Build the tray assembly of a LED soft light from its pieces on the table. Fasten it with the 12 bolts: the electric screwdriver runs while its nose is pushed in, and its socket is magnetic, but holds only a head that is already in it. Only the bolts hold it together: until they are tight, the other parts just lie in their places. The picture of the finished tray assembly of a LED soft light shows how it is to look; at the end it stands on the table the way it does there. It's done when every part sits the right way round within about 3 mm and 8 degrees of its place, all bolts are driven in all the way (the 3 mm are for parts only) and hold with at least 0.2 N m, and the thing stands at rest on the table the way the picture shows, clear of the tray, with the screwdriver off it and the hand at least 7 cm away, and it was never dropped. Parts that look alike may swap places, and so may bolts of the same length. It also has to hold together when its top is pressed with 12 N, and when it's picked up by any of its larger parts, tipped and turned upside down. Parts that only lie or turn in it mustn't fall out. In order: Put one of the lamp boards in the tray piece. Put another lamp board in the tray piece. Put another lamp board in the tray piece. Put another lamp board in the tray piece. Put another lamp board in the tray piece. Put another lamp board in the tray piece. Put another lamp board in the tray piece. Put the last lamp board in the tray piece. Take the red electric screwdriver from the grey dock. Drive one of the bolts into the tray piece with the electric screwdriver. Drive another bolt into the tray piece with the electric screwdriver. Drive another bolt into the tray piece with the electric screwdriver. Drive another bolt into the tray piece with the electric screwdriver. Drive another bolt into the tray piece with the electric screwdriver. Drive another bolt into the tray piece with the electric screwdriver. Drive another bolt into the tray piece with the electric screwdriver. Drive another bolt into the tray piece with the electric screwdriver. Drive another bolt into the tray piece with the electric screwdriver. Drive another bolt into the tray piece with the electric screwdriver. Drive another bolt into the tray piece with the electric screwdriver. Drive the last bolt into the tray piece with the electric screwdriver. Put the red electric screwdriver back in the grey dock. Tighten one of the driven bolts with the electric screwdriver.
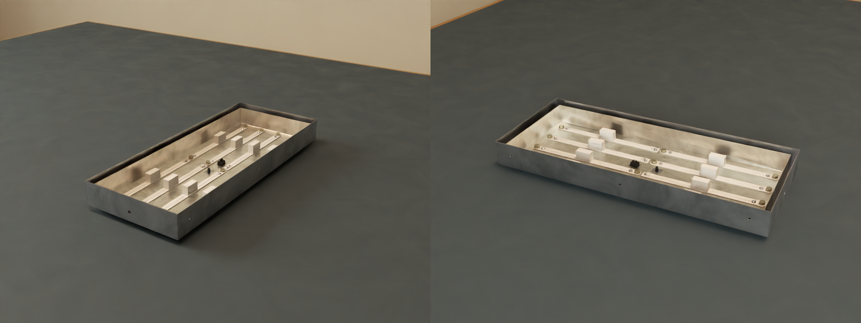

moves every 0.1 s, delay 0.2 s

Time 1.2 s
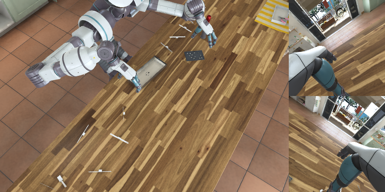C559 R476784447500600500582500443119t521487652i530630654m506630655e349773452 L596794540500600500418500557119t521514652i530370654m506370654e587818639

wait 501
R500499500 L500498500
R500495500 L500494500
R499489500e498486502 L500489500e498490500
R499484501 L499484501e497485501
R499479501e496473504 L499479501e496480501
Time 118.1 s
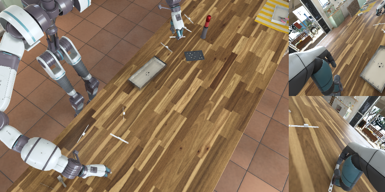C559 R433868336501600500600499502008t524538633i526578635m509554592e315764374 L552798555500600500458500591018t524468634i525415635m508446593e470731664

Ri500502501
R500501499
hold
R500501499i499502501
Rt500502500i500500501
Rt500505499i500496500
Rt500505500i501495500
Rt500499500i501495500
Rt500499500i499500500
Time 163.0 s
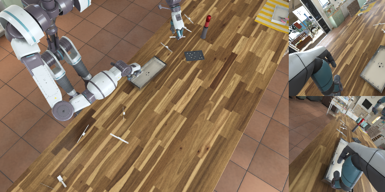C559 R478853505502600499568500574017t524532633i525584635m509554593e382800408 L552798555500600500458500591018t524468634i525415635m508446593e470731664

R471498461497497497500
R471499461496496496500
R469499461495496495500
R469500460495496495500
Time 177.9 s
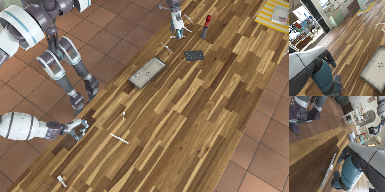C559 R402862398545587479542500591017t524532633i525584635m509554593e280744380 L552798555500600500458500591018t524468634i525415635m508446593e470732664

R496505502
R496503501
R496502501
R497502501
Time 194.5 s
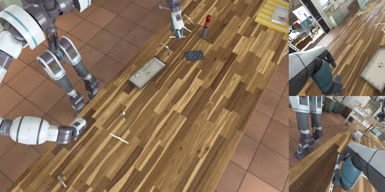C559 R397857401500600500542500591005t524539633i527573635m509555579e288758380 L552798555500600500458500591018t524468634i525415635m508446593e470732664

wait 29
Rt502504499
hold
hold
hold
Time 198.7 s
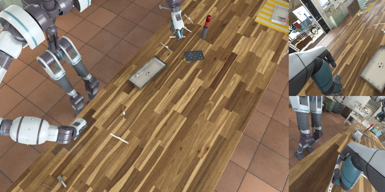C559 R397857401500600500542500591004t525539633i527573635m509555579e288759380 L552798555500600500458500591018t524468634i525415635m508446593e470732664

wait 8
Rt500503499
hold
hold
hold
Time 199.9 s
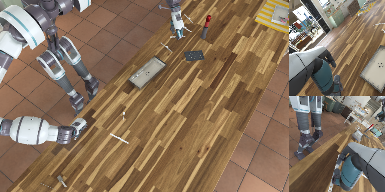C559 R397857401500600500542500591005t524539633i527573635m509555579e288759380 L552798555500600500458500591018t524468634i525415635m508446593e470732664

hold
hold
hold
Rt501503499
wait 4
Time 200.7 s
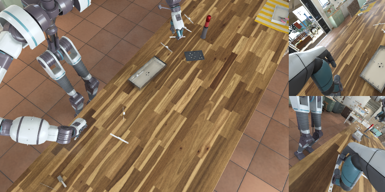C559 R397857401500600500542500591005t524539633i527573635m509555579e288759380 L552798555500600500458500591018t524468634i525415635m508446593e470732664

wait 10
R501497501
R502492503
R509488510
R519486521
R529487530500501500500
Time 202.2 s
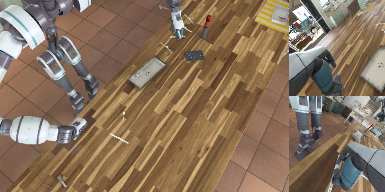C559 R398856401500600500542500591005t525539633i527573635m509555579e288758380 L552798555500600500458500591018t524468634i525415635m508446593e470732664

R534489535
R535492537500502500500e526519498
R535494538500503500500
R535495538500504499500
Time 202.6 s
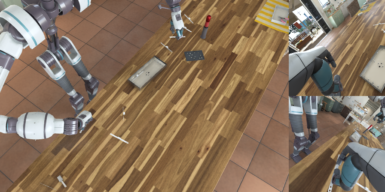C559 R408850412500600500543500590005t525539633i527573635m509555579e294763379 L552798555500600500458500591018t524468634i525415635m508446593e470732664

R534497537501504499500
R535497536501504499500
R536497537500504500500
R536498538500504500500e537522504
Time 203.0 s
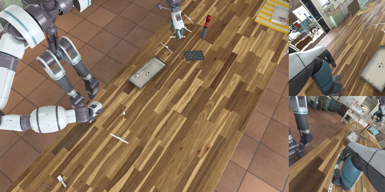C559 R422848428500600500547500588005t525539633i527573635m509555579e306773380 L552798555500600500458500591018t524468634i525415635m508446593e470732664

R535498538500504499500
R535499537500505499500
R535499536500505499500
R535500536500504499500
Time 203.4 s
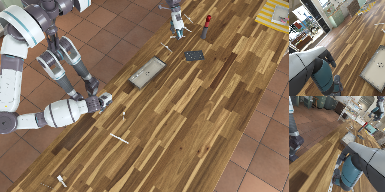C559 R437848444499600500552500585005t525539633i527573635m509555579e322783382 L552798555500600500458499591018t524468634i525415635m508446593e470732664

R536500536500504499500
R536500537500505499500
R536501538500505499500
R535502538500504499500
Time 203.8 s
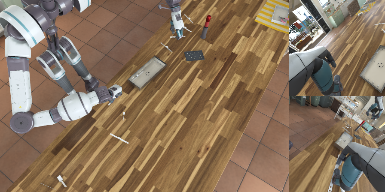C559 R452847459500600500558500582005t525539633i527573635m509555579e339792388 L552797555500600500458500591018t524468634i525415635m508446593e470732664

R536502538500504499500e542514522
R536503538500505499500
R536504539500504499500
R535507540500504500500
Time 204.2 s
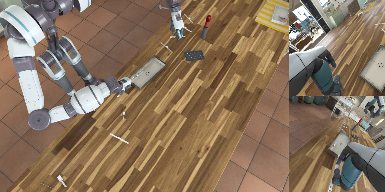C559 R467848475500600500563500578005t525539633i527573635m509555579e356800396 L552798555500600500458500591018t524468634i525415635m508446593e470732664

R535505539500503499500
R535506538500503499500
R534508537
R532513534
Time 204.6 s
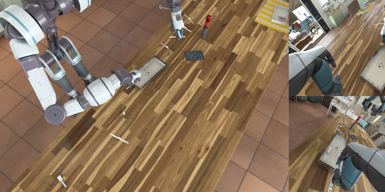C559 R482850491499600501567500574005t525539633i527573635m509555579e373805408 L552798555500600500458500591018t524468634i525415635m508446593e470732664

R527520527499501499500
R518525517
R508526507
R501523500
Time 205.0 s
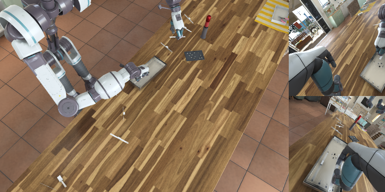C559 R495855505499600500569500572005t525539633i527573635m509555579e387808422 L552798555500600500458500591018t524468634i525415635m508446593e470732664

R499516498
R499508499
R500503500
R500501500
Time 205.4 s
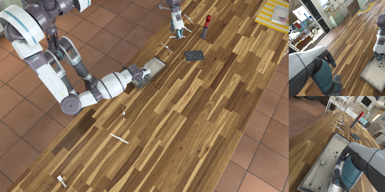C559 R497864507500600500569500572005t525539633i527573635m509555579e387811425 L552798555500600500458500591018t524468634i525415635m508446593e470732664

hold
hold
hold
hold
hold
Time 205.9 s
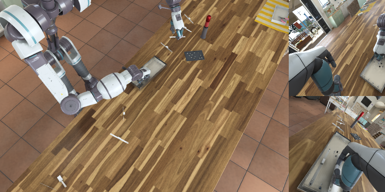C559 R498865507500600500569500572005t525539633i527573635m509555579e386811426 L552798555500600500458500591018t524468634i525415635m508446593e470732664

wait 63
R500500499
R499500499
R499501498
R499502498
R499503499501500500500
R499503500
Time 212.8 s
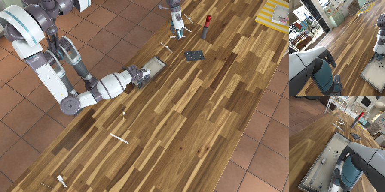C559 R497865507500600500569500572005t525539633i527573635m509555579e386811425 L552798555500600500458500591018t524468634i525415635m508446593e470732664

R500503500
R500502500
R500502500
R500502500
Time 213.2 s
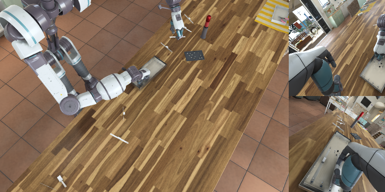C559 R497866506500600501569499572005t525539633i527573635m509555579e385812425 L552798555500600500458500591018t524468634i525415635m508446593e470732664

R500503500
R500504499
hold
R500500500
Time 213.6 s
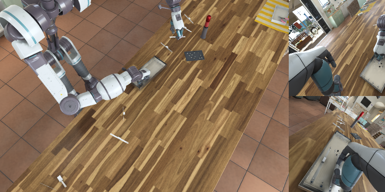C559 R497867507500600501569499572005t525539633i527573634m509555579e385812425 L552798555500600500458500591018t524468634i525415635m508446593e470732664

hold
hold
hold
hold
hold
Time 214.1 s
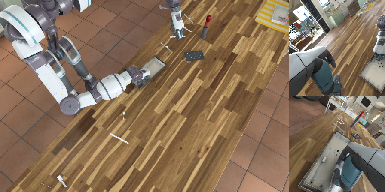C559 R497867507500600501569499572005t525539633i527573634m509555579e385812425 L552798555500600500458500591018t524468634i525415635m508446593e470732664

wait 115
Rt500503500i500497499
Rt500501500i500499500
Rt500499500i500501500
R500501499
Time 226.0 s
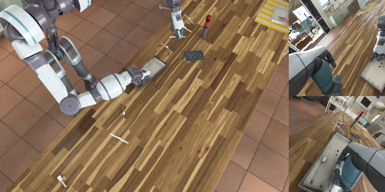C559 R497867507500600501569499572005t525539633i527573634m509555579e385812425 L552798555500600500458500591018t524468634i525415635m508446593e470732664

Rt500499500i500501500
Rt500499500i500501500
Rt500496500i499503500
Rt500492501i499509500m500499504
Rt500490502i498512500m500499508
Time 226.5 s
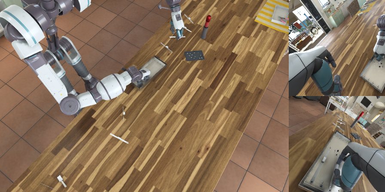C559 R497867506500600501569499572007t524538633i527575634m509555579e385812425 L552798555500600500458500591018t524468634i525415635m508446593e470732664

Rt500491501i498512501m500498509
Rt500494500i499509501m500500508
Rt500500499i500503501m500500507
Rt500503499i500499500m500501504
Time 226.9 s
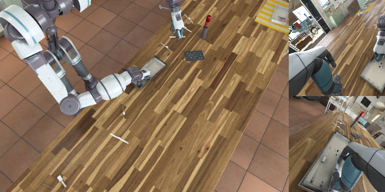C559 R497866506500600501569499572022t524528634i525587634m509554587e385812425 L552798555500600500458500591018t524468634i525415635m508446593e470732664

Rt500506499i500496500m500500499
Rt500505499i500495499m500499496
Rm500500496
R499499500i500498500m500500496
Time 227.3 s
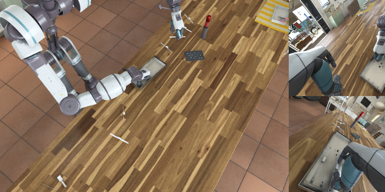C559 R497867506500600501569499572019t524531633i525586634m509554591e385812425 L552798555500600500458500591018t524468634i525415635m508446593e470732664

R500493500t500501500i500498500m500500496
R500485499t500502500m500500496
R498474494t500498501i500502501m500500507
R495468486500501500500m500501508
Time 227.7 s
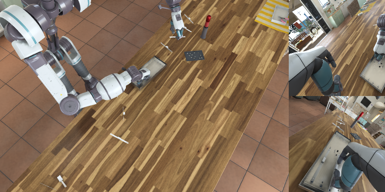C559 R497865506500600501569499572014t524534632i526582634m509554586e385812425 L552798555500600500458500591018t524468634i525415635m508446593e470732664

R490473471500503500500m500501507
R485483457500506500500
R482490448500510500500
R482492447500514501500
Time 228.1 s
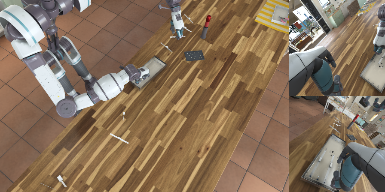C559 R494854498501600500571499570017t524532633i526584635m509554593e383808419 L552798555500600500458500591018t524468634i525415635m508446593e470731664

R482495449500517501500
R482497450500520500500
R482499449499522500500
R482499448499522500500e462498485
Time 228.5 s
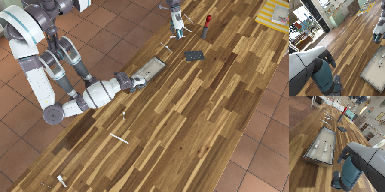C559 R487851476501600501585499553017t524532633i526584635m509555593e368807408 L552798555500600500458500591018t524468634i525415635m508446593e470731664

R481499448499522501500
R481500449500522501500
R482500449500522500500
R483501449499522500500
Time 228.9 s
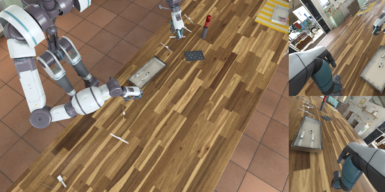C559 R479850454500600500597500524017t524532633i526584635m509555593e352807402 L552798555500600500458500591018t524468634i525415635m508446593e470731664

R483501449499522500500
R483502449499521500500
R483503448499521501500
R483503449499521501500e479495496
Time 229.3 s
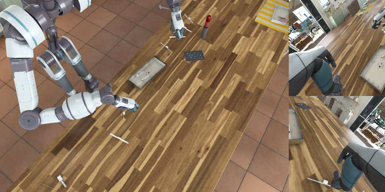C559 R472850433501600501600499492017t524532633i526584635m509555593e338806400 L552798555500600500458500591018t524468634i525415635m508446593e470731664

R484503449499519500500
R484505450499517500500
R483506453499512500500
R483505455499508501500
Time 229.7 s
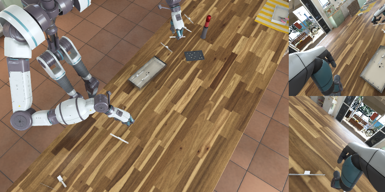C559 R465851411500600501593500464017t524532633i526584635m509555593e328804398 L552797555500600500458500591018t524468634i525415635m508446593e470731664

R486506462499505500500
R490508471
R494508483
R497506492e498496497
